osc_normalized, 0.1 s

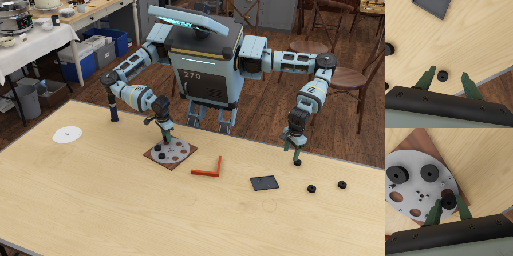R 369 -92 43, -9 6 -99, -58 -82 1, 35. L 302 522 71, 0 0 -100, -73 -69 0, 63. Base. Camera 1605 540 1090, -76 -30 -58, -37 93 0

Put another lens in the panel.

[0.000, 0.000, 0.000, 0.000, 0.000, 0.000, 0.64, -0.011, 0.043, -0.023, 0.000, 0.000, 0.000, -0.14, 0.000, 0.000, 0.000]
